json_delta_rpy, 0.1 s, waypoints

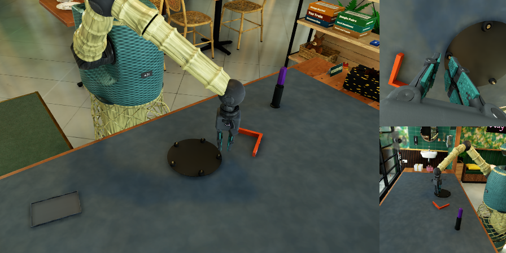R 785 -3 83, -7 7 -100, -69 -73 0, 20. Camera 1401 -633 830, -63 48 -61, 58 81 3

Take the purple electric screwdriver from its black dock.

{"arm": {"position": {"x": -5.5, "y": 13.3, "z": 10.2}, "rotation": {"roll": 0.1, "pitch": 0.2, "yaw": 1.7}}}
